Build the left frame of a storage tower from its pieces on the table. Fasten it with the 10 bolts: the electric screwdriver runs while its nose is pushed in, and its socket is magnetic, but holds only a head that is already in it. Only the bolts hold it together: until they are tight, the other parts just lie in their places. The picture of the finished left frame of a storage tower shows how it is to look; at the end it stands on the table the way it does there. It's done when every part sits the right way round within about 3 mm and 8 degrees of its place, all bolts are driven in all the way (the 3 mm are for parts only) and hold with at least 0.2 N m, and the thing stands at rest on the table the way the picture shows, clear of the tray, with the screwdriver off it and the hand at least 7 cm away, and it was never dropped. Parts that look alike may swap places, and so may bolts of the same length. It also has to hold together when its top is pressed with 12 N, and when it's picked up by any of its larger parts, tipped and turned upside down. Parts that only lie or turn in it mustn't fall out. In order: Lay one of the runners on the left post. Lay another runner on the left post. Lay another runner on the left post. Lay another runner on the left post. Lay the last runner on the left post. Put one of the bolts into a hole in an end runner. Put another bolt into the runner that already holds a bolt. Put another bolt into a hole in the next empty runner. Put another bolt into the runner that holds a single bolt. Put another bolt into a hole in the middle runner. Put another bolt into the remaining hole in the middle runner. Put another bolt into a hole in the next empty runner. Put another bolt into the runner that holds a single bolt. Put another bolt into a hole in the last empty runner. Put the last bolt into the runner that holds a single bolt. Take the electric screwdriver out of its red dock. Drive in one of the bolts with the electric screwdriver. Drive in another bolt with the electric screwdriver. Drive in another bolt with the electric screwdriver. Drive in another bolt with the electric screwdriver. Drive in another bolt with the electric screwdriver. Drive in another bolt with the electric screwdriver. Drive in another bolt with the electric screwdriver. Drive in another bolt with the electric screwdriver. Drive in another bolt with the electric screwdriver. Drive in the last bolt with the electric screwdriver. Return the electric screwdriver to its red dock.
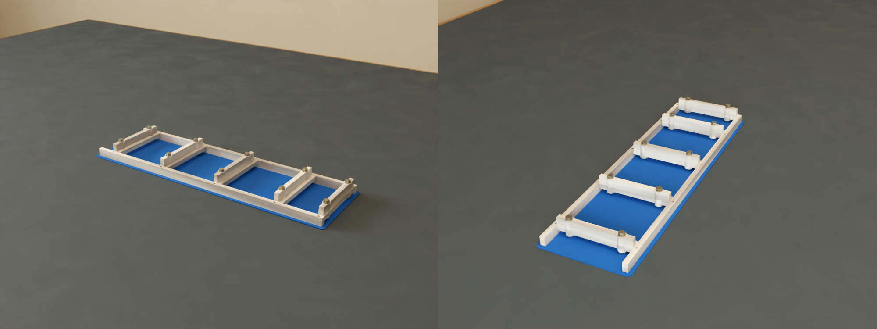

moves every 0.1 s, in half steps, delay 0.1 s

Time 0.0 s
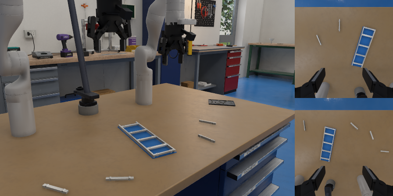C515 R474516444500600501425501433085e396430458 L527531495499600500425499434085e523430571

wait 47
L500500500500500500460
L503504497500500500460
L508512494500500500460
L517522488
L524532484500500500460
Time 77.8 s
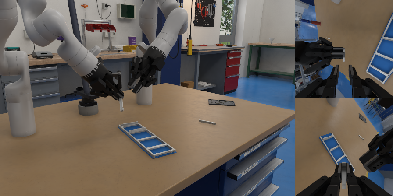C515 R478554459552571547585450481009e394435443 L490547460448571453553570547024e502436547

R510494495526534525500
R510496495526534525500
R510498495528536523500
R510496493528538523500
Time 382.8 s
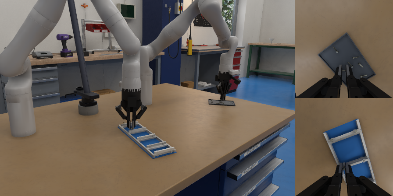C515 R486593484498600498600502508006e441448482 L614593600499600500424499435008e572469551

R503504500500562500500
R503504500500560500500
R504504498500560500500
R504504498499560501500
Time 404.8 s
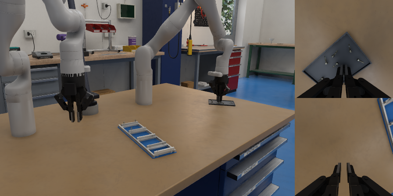C515 R441572450499600499600501503014e396429464 L610597603500600501440500580002e570456574

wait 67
R501500501 L500498500
R504500501501496499500 L501492499
R511500502503492497500 L500484497500502500500
R519498507503488497500 L496476496500504500500
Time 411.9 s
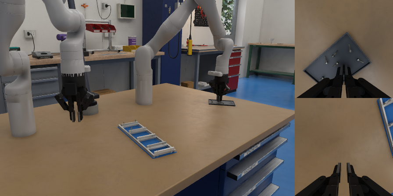C515 R441572450500600499600500505014e396429464 L610596603500600501440500580002e570456573

R527498512504482496500 L487470493499508501500
R533496515504476493500 L480462486497516503500
R537496516505472491500 L471456478496524504500
R543496519507468490500 L462450470496532504500
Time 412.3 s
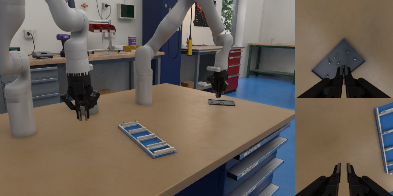C515 R447572453504600502598496520014e397429462 L607589601499600499448500585002e565451574

R549496521507466490500 L451448462495540506500
R549494521505466489500 L441448455492548506500
R550496523504466487500 L435450450489552506500
R553496522505464486500 L432454447487554507500
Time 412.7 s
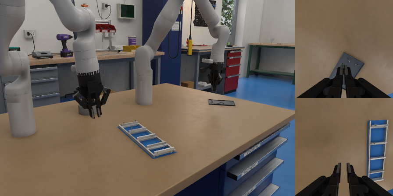C515 R457571457510599508589487543014e399431458 L596578592495600495477504597002e552442575

R553496522505464486500 L435458450487554507500
R552494521502466486500 L438464450487554505500
R550494520502466486500 L440468447484554502500
R549496521502466483500 L443470444483554503500
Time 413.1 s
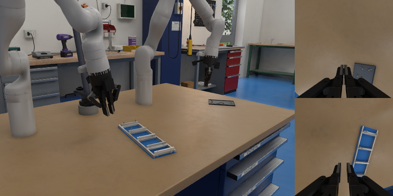C515 R467570461516598513576479562014e401433452 L584570582489599490512511599002e539434579

R549496521502466483500 L447474442483554503500
R550496523502466483500 L451484438482554502500
R550496523499468483500 L456492436480554501500
R549496521499468483500 L457494435479552499500
